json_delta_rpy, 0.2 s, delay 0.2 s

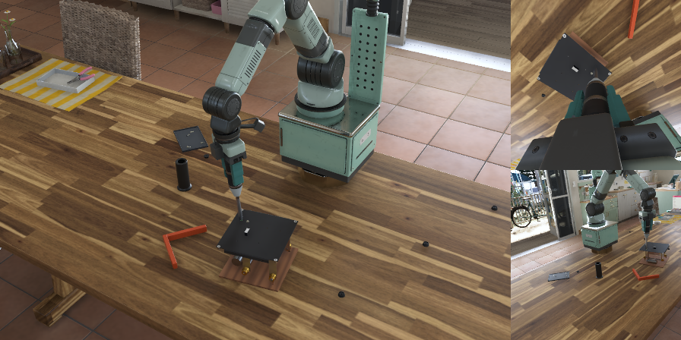R 478 -29 268, -5 5 -100, -45 -89 -2, 37. Camera 1577 808 1263, -67 -47 -58, -55 83 -4

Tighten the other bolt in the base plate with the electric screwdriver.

{"arm": {"grip": 0.01}}
